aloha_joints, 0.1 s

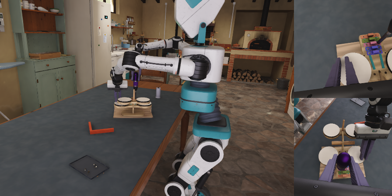R joints 113 47 -119 84 -35 71 99, 489 -164 992, -13 60 -79, 98 21 0, 35. L joints 95 8 -115 67 114 -40 163, 586 -73 854, 20 -47 -86, -92 -39 0, 12. Torso joints 337. Base. Camera -5 1240 1311, 27 -92 -29, -96 -29 4
[1.652, 0.144, -2.013, 1.175, 1.987, -0.696, 2.839, 0.10, 1.979, 0.821, -2.084, 1.466, -0.618, 1.235, 1.736, 0.27, 0.337, 0.000, 0.000, 0.000]

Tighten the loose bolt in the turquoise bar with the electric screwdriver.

[1.641, 0.139, -2.015, 1.164, 1.988, -0.699, 2.832, 0.10, 1.974, 0.816, -2.082, 1.453, -0.615, 1.241, 1.731, 0.20, 0.337, 0.000, 0.000, 0.000]
